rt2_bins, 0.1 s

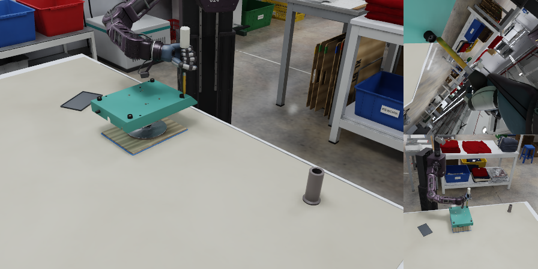R 532 -208 258, 84 54 -8, -55 83 -13, 0, tips 29 54 86, 17 32 56, 5 30 57, -8 27 53, -19 26 51. Base. Camera 1664 -489 705, -83 22 -51, 25 97 1

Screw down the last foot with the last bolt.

0 128 128 129 128 128 128 255 128 128 128 128 128 128 128 128 128 128 128 128 128 128 128 128 128 128
